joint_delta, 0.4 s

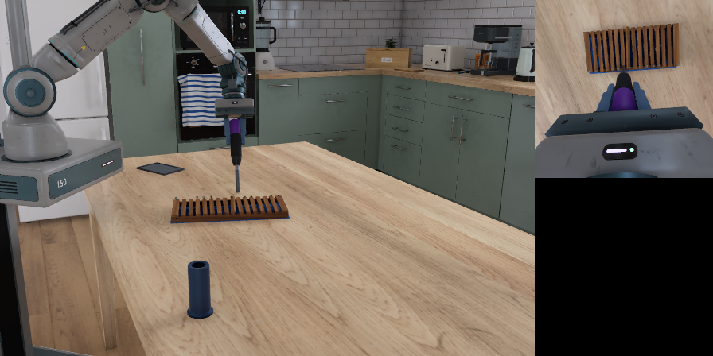R joints -39 46 20 89 -38 66 -38, 449 369 179, 16 -37 -92, -92 -40 0, 31. Torso joints 564. Base. Camera 990 -1156 513, -27 93 -27, 96 28 0

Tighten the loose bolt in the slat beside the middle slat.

R491453505594503466544490
